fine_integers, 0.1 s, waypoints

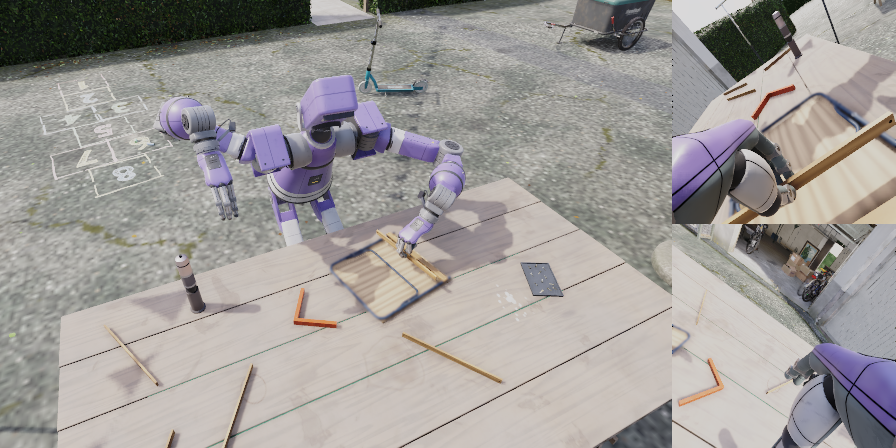R 369 -383 381, 0 0 -100, 100 0 0, 96, tips 15 -12 123, 21 106 124, 4 106 125, -13 107 122. L 480 143 70, 1 -6 -100, -18 98 -6, 0, tips 16 -41 123, 24 -57 125, 6 -57 125, -10 -43 56. Base. Camera 1318 -495 1063, -70 32 -64, 42 91 -1
36913,-38317,38092,22195,22209,10,9600,1496,-1195,12309,2111,10564,12424,395,10618,12530,-1254,10668,12163,48033,14349,6954,-2770,31203,-1011,38,1612,-4136,12296,2371,-5670,12530,642,-5678,12457,-1011,-4309,5556,0,0,0

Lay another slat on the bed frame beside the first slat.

36916,-38318,38090,22195,22209,6,9600,1493,-1193,12310,2112,10562,12425,393,10616,12531,-1256,10666,12164,48064,14344,5636,-2790,31196,-1254,0,1721,-5349,11790,2199,-4901,12200,581,-5128,12208,-1007,-4228,5622,7,-33,-4
